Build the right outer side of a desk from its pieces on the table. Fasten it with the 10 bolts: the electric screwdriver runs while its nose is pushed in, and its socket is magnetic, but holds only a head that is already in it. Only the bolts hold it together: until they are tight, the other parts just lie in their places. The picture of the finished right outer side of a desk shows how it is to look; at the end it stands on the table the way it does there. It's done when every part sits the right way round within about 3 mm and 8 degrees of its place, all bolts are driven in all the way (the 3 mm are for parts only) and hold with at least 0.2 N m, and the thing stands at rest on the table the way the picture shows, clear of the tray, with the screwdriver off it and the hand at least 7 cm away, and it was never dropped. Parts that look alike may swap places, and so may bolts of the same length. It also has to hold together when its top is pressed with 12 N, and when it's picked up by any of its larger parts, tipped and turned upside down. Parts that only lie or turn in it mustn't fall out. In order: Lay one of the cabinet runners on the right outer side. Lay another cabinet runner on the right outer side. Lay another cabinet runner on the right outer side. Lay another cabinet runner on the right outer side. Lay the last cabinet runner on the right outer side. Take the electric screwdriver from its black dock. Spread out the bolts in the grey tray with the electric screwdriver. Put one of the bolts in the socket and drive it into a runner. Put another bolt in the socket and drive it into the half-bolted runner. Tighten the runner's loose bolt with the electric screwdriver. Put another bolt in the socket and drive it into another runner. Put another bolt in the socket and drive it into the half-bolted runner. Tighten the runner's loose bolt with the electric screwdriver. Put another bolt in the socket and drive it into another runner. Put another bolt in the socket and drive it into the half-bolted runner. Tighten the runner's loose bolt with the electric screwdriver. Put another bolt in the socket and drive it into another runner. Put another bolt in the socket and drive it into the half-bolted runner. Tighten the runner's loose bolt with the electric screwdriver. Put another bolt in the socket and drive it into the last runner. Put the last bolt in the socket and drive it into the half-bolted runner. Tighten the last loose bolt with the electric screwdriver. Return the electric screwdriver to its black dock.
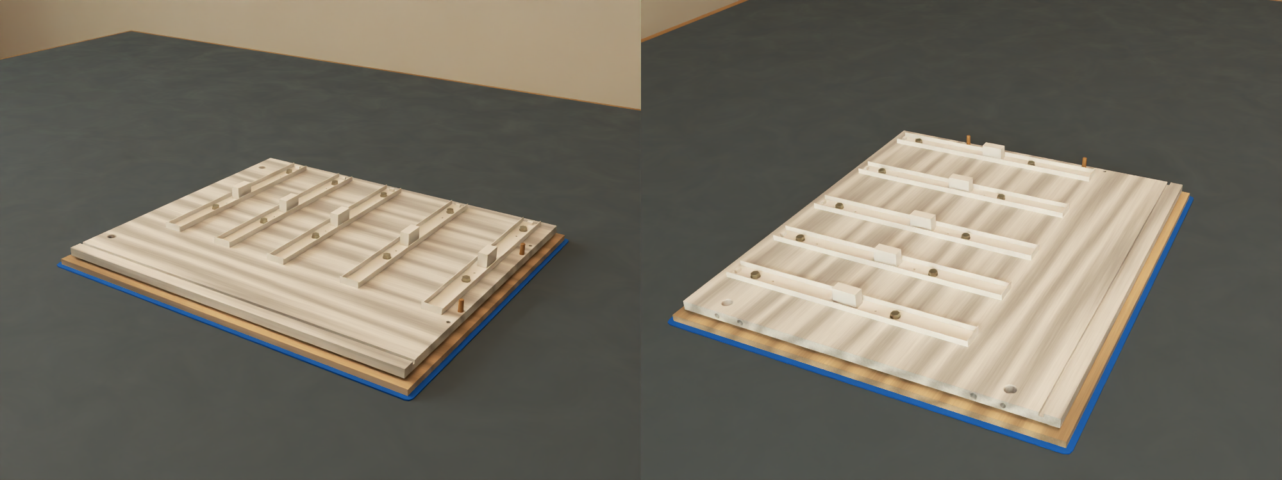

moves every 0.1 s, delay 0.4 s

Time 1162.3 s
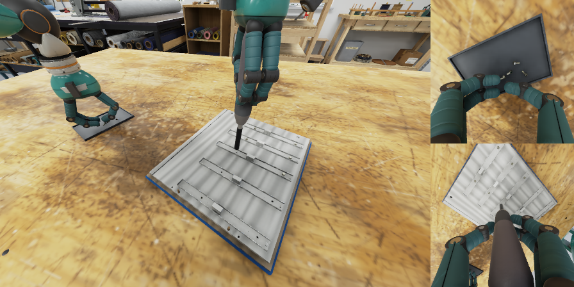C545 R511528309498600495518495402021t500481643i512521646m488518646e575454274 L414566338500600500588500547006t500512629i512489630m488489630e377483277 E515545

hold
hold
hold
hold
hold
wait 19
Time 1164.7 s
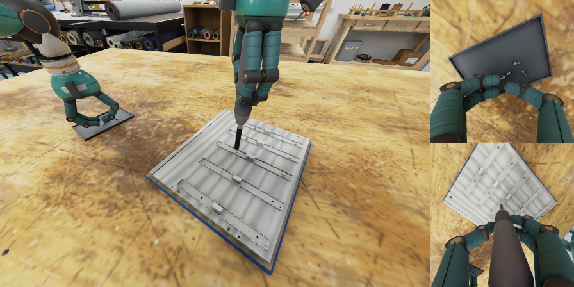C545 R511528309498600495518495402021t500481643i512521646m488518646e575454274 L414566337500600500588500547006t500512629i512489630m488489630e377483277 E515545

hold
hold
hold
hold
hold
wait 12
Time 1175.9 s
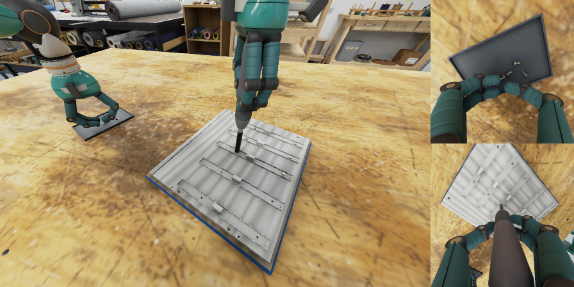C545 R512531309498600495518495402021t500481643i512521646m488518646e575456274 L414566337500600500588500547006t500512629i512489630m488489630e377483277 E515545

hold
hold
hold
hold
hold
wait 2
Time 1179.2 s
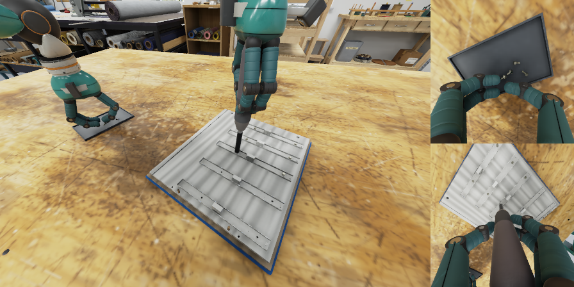C545 R512532309498600495518496402021t500482643i512521646m488518646e575456274 L414566337500600500588500547006t500512629i512489630m488489630e377484277 E515545

R501503500
hold
hold
hold
R501503500
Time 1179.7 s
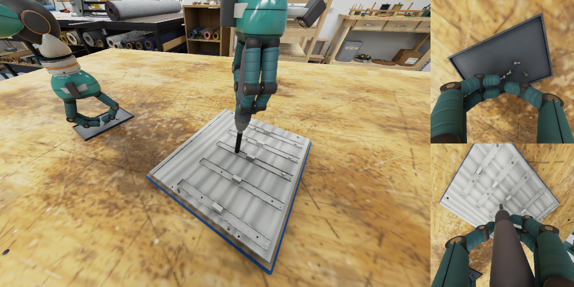C545 R512532309498600495518496402021t500482643i512521646m488518646e575456274 L414566337500600500588500547006t500512629i512489630m488489630e377483277 E515545

hold
hold
hold
hold
hold
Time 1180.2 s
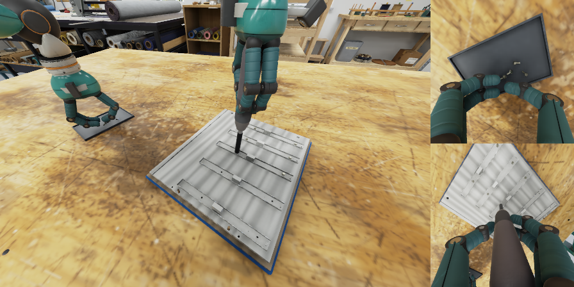C545 R512532309498600495518495402021t500482643i512521646m488518646e575456274 L414566337500600500588500547006t500512629i512489630m488489630e377483277 E515545

R500503500
hold
hold
R501503500
R502503501
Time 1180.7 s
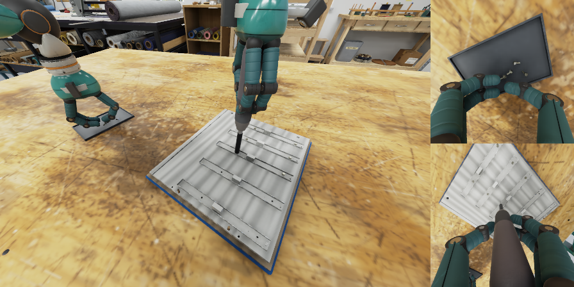C545 R512532309498600495518495402021t500482643i512521646m488518646e575457274 L414566337500600500588500547006t500512629i512489630m488489630e377483277 E515545

hold
Rm500484494
R501503500
R501504499
hold
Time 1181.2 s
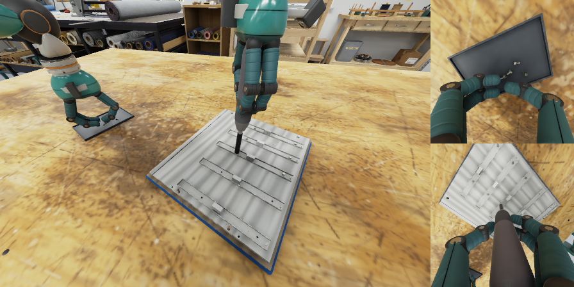C545 R512532309498600495519495402021t500482643i512521646m488519646e575457274 L414566337500600500588500547006t500512629i512489630m488489630e377483277 E515545

R501503500
Rm500485495
R501503500
hold
hold
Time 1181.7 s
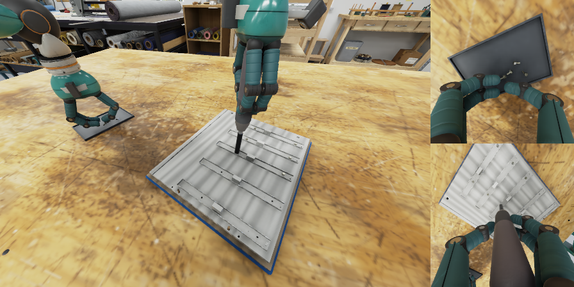C545 R512532309498600495518495402021t500482643i512521646m488518646e575457274 L414566338500600500588500547006t500512629i512489630m488489630e377483277 E515545

hold
Ri500477490
R500502500
R500501500
R499500500
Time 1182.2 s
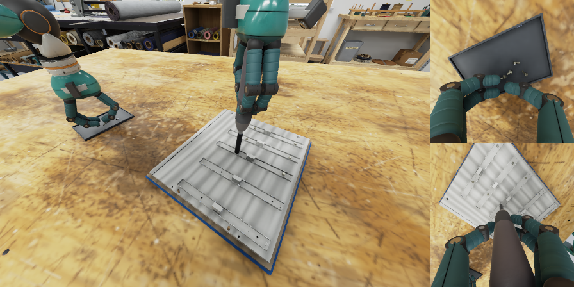C545 R512532309498600495518495402021t500482643i512521646m488518646e575457274 L414566337500600500588500547006t500512629i512489630m488489630e377483277 E515545

R499500500
R499500500
hold
hold
hold
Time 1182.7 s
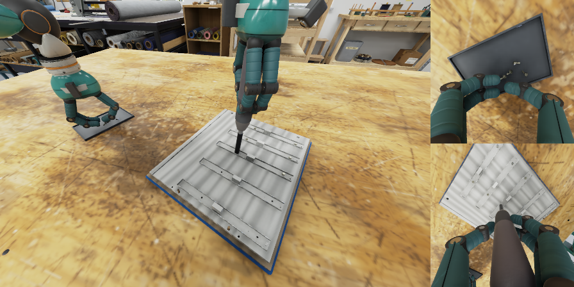C545 R512532309498600495518495402021t500482643i512521646m488518646e575457274 L414566337500600500588500547006t500512629i512489630m488489630e377483277 E515545

hold
hold
hold
hold
Rm500485494
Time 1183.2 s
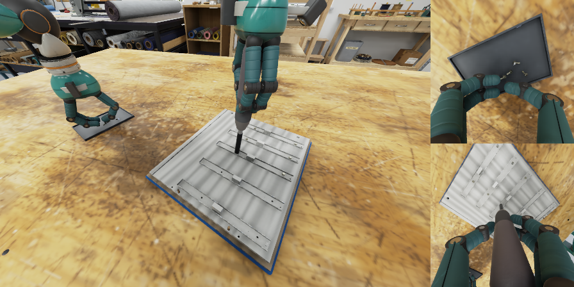C545 R512532309499600495518495402021t500482643i512521646m488518646e575456274 L414566338500600501588500547006t500512629i512489630m488489630e377483277 E515545

hold
hold
hold
hold
hold
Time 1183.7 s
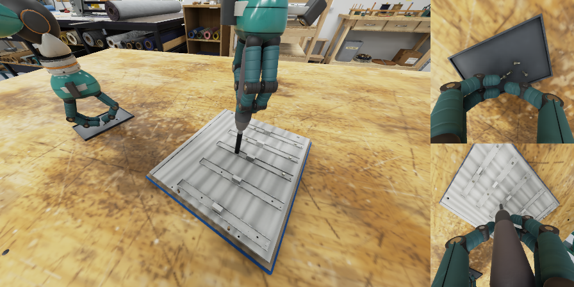C545 R512532309499600495518495402021t500482643i512521646m488518646e575456274 L414566338500600501588500547006t500512629i512489630m488489630e377483277 E515545

hold
hold
hold
hold
hold
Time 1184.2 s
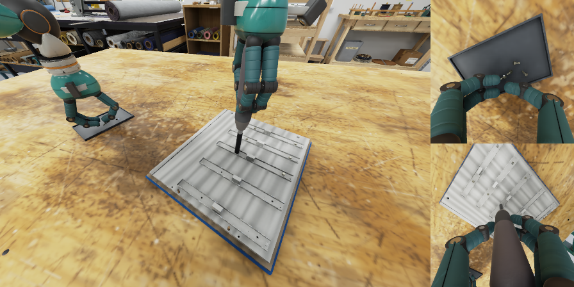C545 R512532309499600495518495402021t500482643i512521646m488518646e575456274 L414566337500600500588500547006t500512629i512489630m488489630e377483277 E515545

hold
hold
hold
hold
hold
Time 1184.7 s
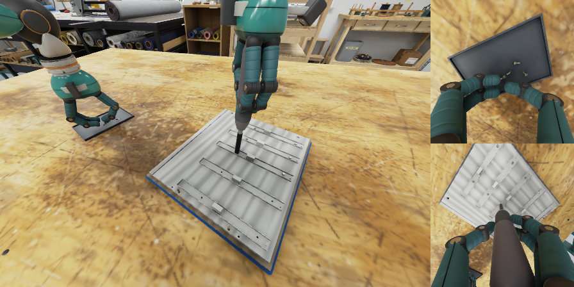C545 R512532309499600495518495402021t500482643i512521646m488518646e575456274 L414566337500600500588500547006t500512629i512489630m488489630e377483277 E515545

hold
hold
hold
hold
hold
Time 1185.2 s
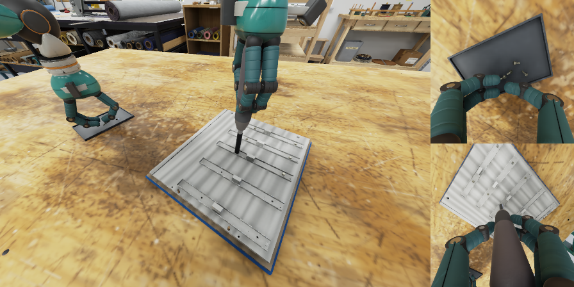C545 R512532309499600495518495402021t500482643i512521646m488518646e575456274 L414566337500600500588500547006t500512629i512489630m488489630e377483277 E515545

hold
hold
hold
hold
hold
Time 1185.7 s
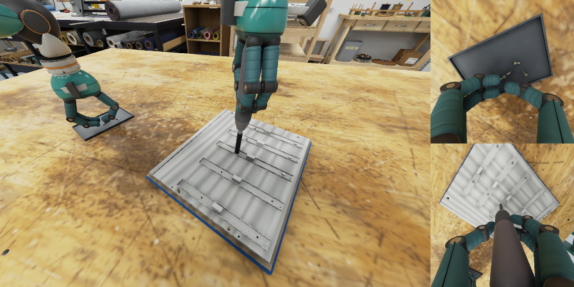C545 R512532309499600495518495402021t500482643i512521646m488518646e575456274 L414566337500600500588500547006t500512629i512489630m488489630e377483277 E515545

hold
hold
hold
hold
hold
